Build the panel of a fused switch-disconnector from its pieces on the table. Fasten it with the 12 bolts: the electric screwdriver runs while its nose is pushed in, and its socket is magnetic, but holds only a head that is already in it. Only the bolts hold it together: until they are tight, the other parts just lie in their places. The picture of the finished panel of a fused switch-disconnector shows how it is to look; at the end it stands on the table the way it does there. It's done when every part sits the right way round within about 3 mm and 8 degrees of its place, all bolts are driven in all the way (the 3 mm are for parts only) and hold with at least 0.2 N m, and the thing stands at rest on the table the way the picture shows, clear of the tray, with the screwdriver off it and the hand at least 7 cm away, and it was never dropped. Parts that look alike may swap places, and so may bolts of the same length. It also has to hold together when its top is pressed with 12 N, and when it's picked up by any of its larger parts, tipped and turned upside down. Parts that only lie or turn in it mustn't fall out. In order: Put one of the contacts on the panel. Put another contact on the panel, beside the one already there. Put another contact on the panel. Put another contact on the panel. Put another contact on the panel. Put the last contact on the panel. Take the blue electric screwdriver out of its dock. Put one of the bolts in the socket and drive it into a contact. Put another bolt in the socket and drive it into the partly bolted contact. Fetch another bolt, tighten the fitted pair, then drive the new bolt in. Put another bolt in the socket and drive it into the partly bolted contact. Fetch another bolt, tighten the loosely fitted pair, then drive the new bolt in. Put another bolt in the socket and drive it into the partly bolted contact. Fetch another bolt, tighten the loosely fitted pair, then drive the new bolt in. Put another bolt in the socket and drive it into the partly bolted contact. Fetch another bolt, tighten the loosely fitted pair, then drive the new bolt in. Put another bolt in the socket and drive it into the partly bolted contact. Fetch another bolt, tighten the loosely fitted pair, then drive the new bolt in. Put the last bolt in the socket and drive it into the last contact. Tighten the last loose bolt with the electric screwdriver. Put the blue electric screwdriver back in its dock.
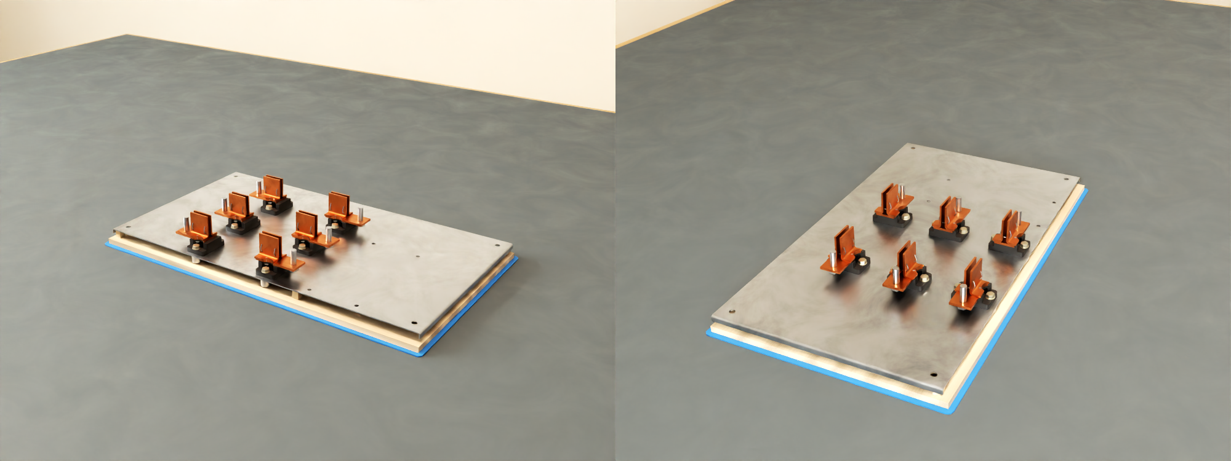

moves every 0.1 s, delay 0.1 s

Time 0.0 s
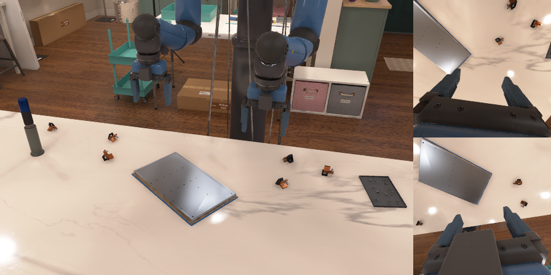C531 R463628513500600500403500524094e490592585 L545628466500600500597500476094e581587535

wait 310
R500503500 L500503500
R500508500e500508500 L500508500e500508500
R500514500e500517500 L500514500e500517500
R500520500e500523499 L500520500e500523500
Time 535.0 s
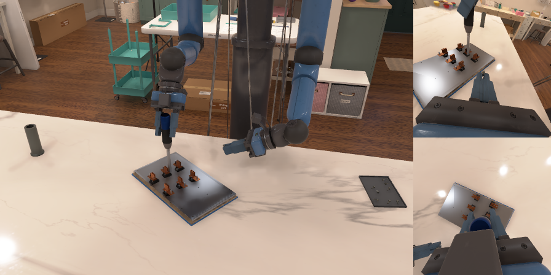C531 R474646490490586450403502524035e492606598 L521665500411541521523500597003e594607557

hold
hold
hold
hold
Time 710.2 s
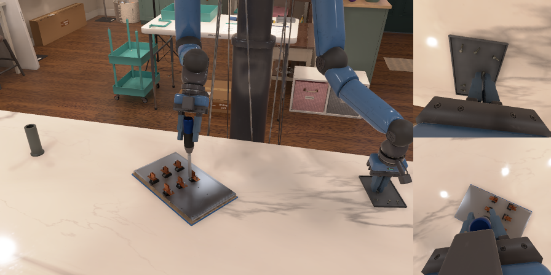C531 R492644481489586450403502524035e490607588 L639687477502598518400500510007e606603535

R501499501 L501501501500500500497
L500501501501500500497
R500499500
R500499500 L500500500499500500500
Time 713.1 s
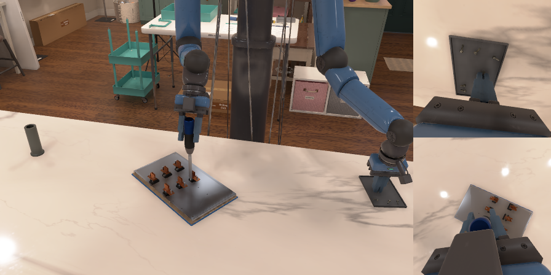C531 R492645480489586450403501524035e489607589 L640687477502598518400500510003e606603535

R500501501
hold
hold
hold
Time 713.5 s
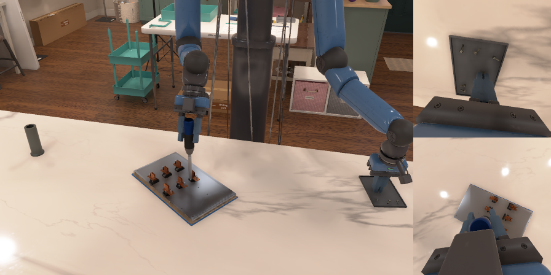C531 R492645481489586450403501524035e489607589 L640687477502598518400500510003e606603535

hold
hold
hold
hold
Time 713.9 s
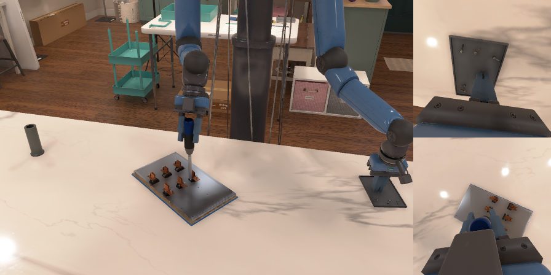C531 R492645481489586450403501524035e489607589 L640687477502598518400500510003e606603535

hold
hold
hold
hold
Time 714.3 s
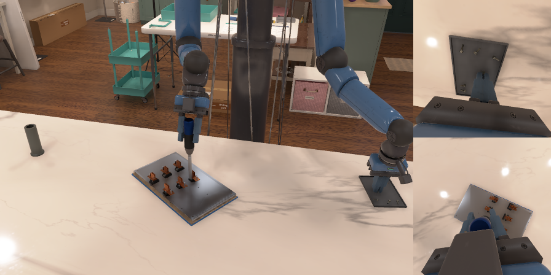C531 R492645481489586450403501524035e489607589 L640687477502598518400500510003e606603535

hold
hold
hold
hold
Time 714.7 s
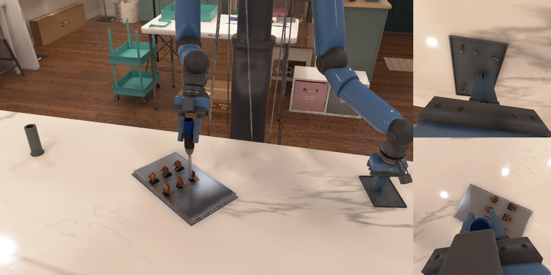C531 R492645481489586450403501524035e489607589 L640687477502598518400500510003e606603535

hold
hold
hold
hold
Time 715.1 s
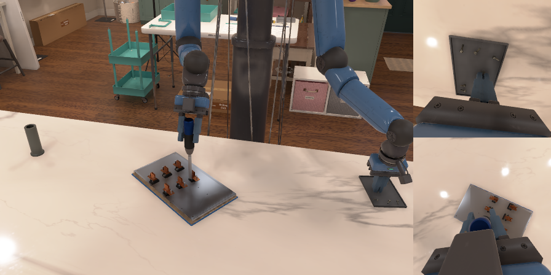C531 R492645481489586450403501524035e489607589 L640687477502598518400500510003e606603535

hold
hold
hold
hold
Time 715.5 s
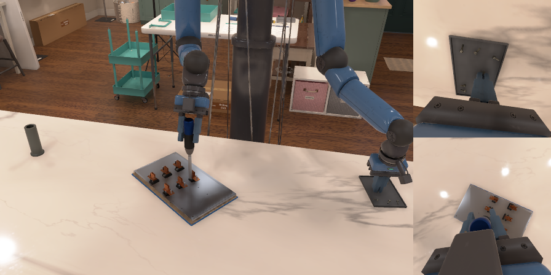C531 R492645481489586450403501524035e489607589 L640687477502598518400500510003e606603535

hold
hold
hold
hold
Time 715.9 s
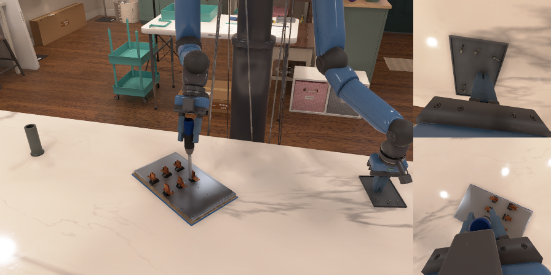C531 R492645481489586450403501524035e489607589 L640687477502598518400500510003e606603535

hold
hold
hold
hold
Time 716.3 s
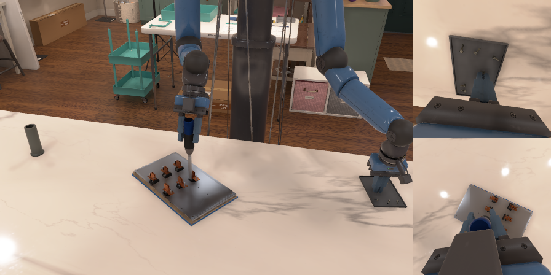C531 R492645481489586450403501524035e489607589 L640687477502598518400500510003e606603535

hold
hold
hold
L500497500
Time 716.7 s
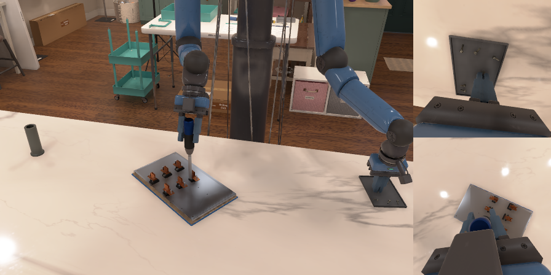C531 R492645481489586450403501524035e489607589 L640687477502598518400500510003e606603535

R500499500 L500489500
R500500499 L497482501500501501500
L490479502498504503500
L479480504496507506500
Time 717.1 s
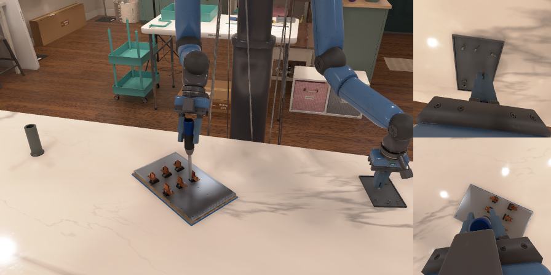C531 R492645480489586450403501524035e489607589 L639681477501599517401499511003e606603536

R499500502 L465487507493512510500
L453493510490516514500
L447496510489518516500
R500499500 L446496508489518516500
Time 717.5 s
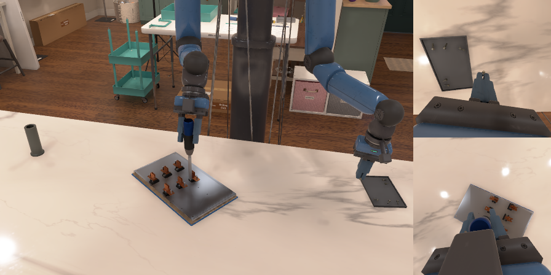C531 R492646480489586449403502524035e489607589 L622676480487599506406486531003e600606547

R500499499 L446496508490518516500
R501499499 L447496508490518516500
L447496509489518516500
R501500501 L446495509489518517500
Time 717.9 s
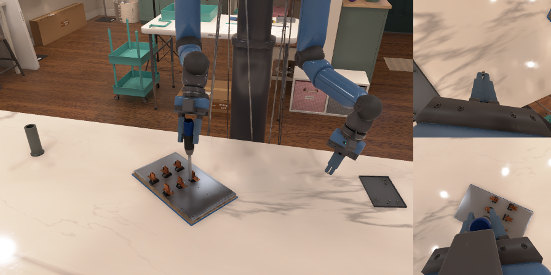C531 R492646480489586450403501524035e490607588 L599674483466594498423474558003e595607559

R500499502 L446494510489518517500
R500499503 L446494510489518516500
R499500501 L446494511489518516500
L447494512489518516500
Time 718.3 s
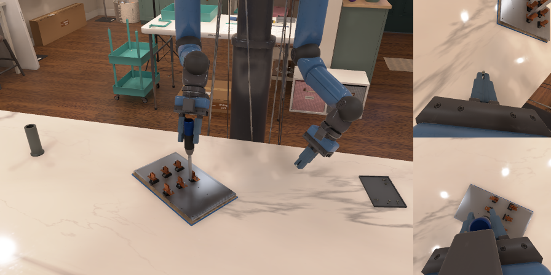C531 R492646481489585449403502523035e489607589 L575672487444583496449470581003e593607566

R498500499 L448494513489518517500
L448493513489518517500
R500500500 L448493513489518516500
R501500501 L447493512489518516500
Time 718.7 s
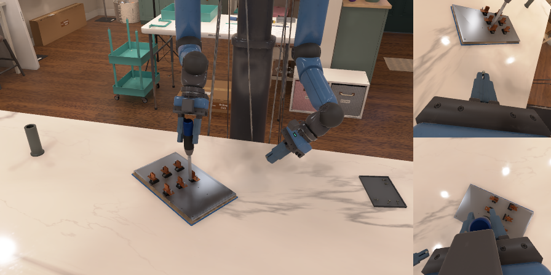C531 R492646480490586450403502524035e490607589 L552669493425567501480476595003e594607569

L447492512489518516500
R500501501 L450493512490518515500
L457494511491515514500
R500500500 L465496510493512512500
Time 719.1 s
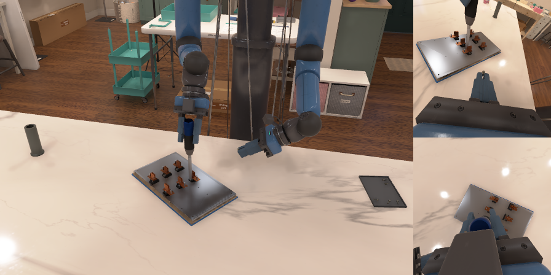C531 R492646480489585449403502524035e489607589 L530666498414550514511491599003e595607564

L474497507495509508500
L483498504496506505500
hold
hold
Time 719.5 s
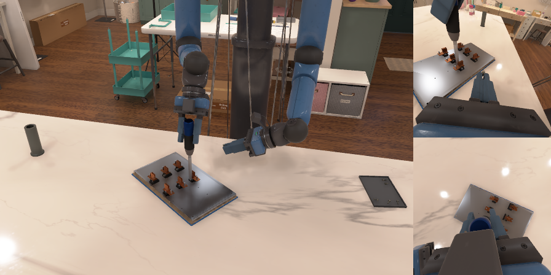C531 R492646480489586450403502524035e489607589 L520665501412542521523500597003e594607558

L500500500
hold
hold
hold
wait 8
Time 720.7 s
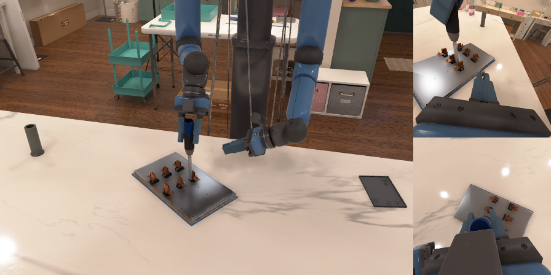C531 R492646480489586449403502524035e489607589 L520665501412542521523500597003e594607558

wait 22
R500501501
R500503500
R500505500
R500506500
R500507501
R499508500
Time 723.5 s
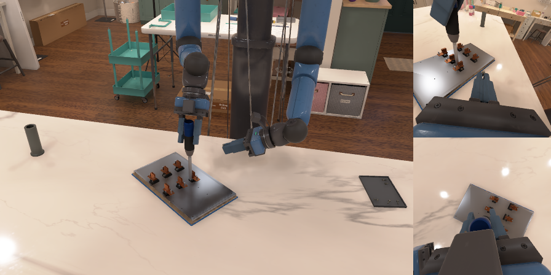C531 R492646480489586449403502524035e489607589 L520665501412542521523500597003e594607558

R499508500
hold
hold
hold
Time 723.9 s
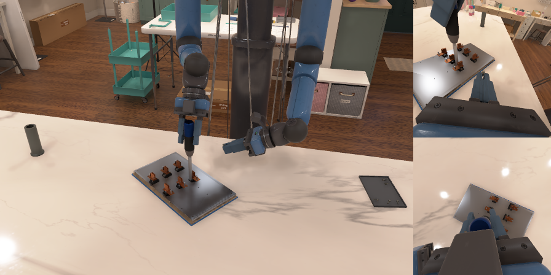C531 R492647481489585449403502524035e489607589 L520665501411542521523500597003e594607558

hold
hold
hold
hold
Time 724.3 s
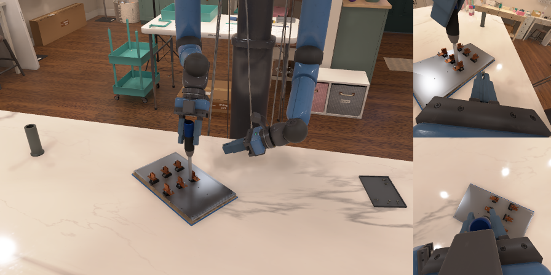C531 R492647481489585449403502523035e489607589 L520665501412542521523500597003e594607558

hold
hold
hold
hold
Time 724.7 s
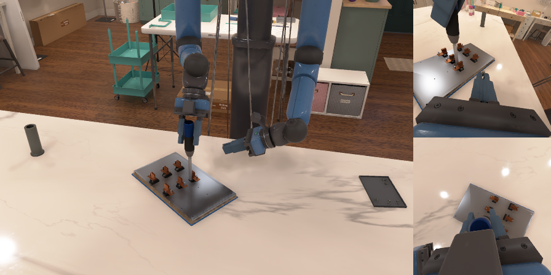C531 R492647480489585449403502523035e489607589 L520665501412542521523500597003e594607558

hold
hold
hold
hold
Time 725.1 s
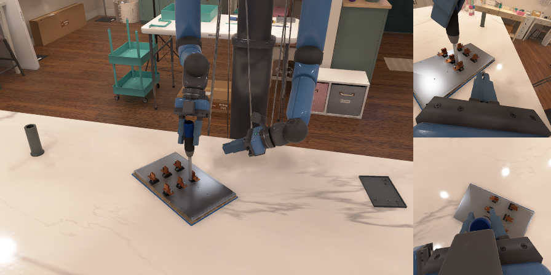C531 R492647480489585449403502523035e489607589 L520665501412542521523500597003e594607558

hold
hold
hold
hold
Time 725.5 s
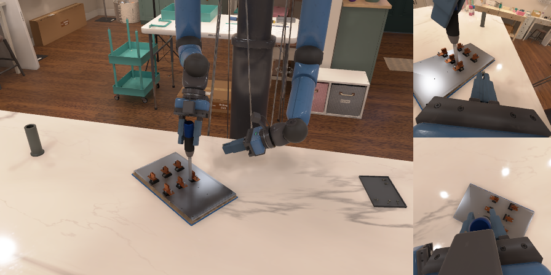C531 R492647480489585449403502523035e489607589 L520665501412542521523500597003e594607558

hold
hold
hold
hold
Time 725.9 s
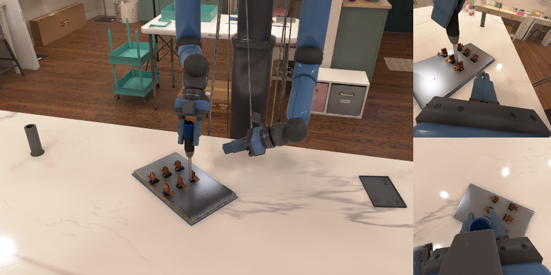C531 R492647480489585449403502523035e489607589 L520665501412542521523500597003e594607558

hold
hold
hold
hold
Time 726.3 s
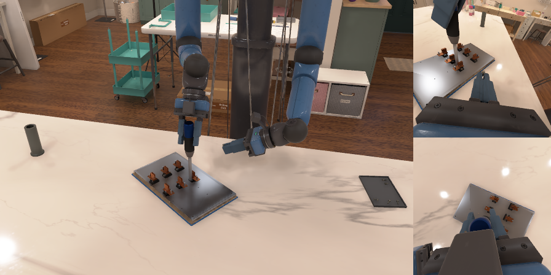C531 R492648480489585449403502523035e489607589 L520665501412542521523500597003e594607558

hold
hold
hold
hold
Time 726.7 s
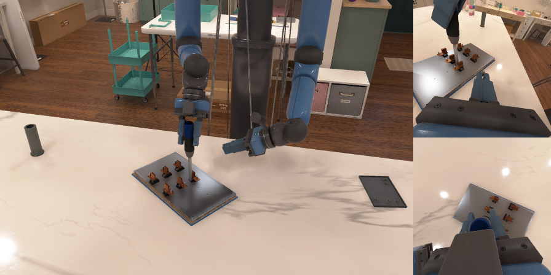C531 R492648480489585449403502523035e489607589 L520665501412542521523500597003e594607558

hold
hold
hold
hold
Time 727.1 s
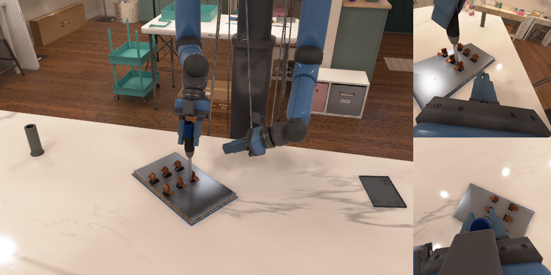C531 R492648480490585449403502523035e489607589 L520665501412542521523500597003e594607558

hold
hold
R499503500
R499501500
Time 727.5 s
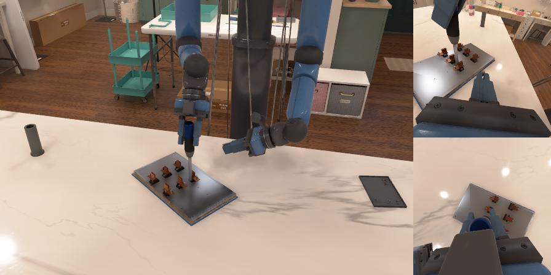C531 R492648480489585449403502523035e489607589 L520665501412542521523500597003e594607558

R500500500
R500499499
hold
hold
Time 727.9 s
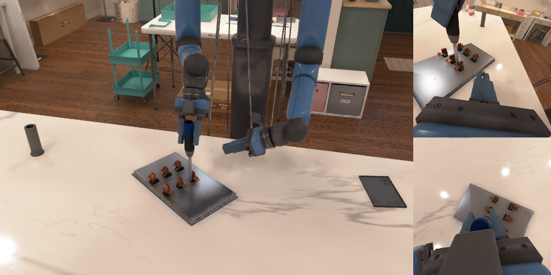C531 R492647480489585449403502523035e489607589 L520665501412542521523500597003e594607558

hold
hold
hold
hold
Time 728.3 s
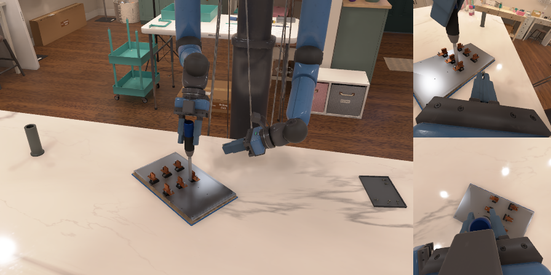C531 R492647480489586450403502523035e489607589 L520665501412542521523500597003e594607558

hold
hold
hold
hold
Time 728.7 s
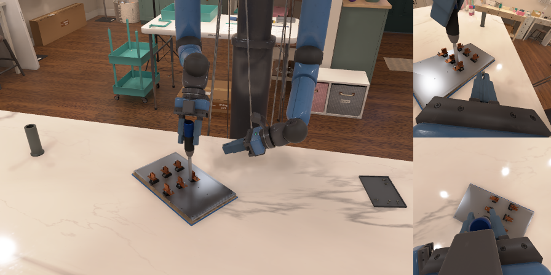C531 R492647480489586450403502523035e489607589 L520665501412542521523500597003e594607558

hold
hold
hold
hold
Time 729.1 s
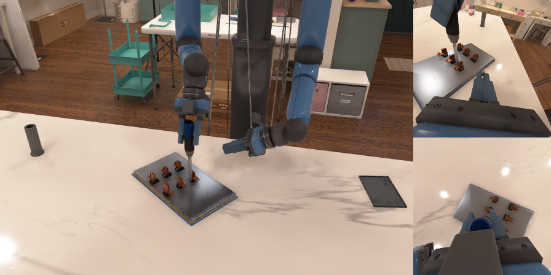C531 R492647480489586450403502523035e489607589 L520665501412542521523500597003e594607558

hold
hold
hold
hold
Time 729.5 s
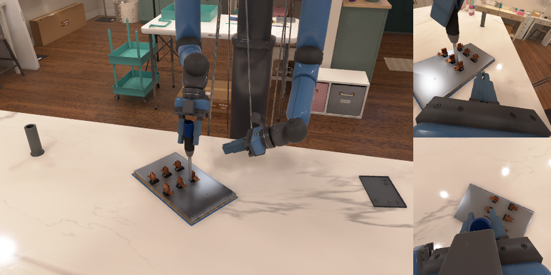C531 R492647480489586450403502523035e489607589 L520665501412542521523500597003e594607558

hold
hold
hold
hold
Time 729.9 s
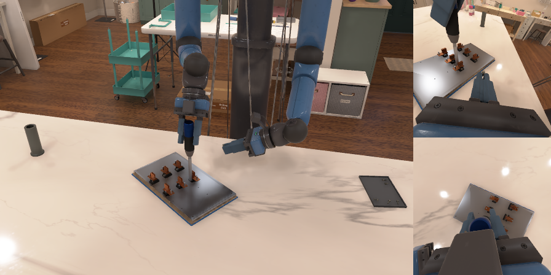C531 R492647480489586450403502523035e489607589 L520665501412542521523500597003e594607558

hold
hold
hold
hold
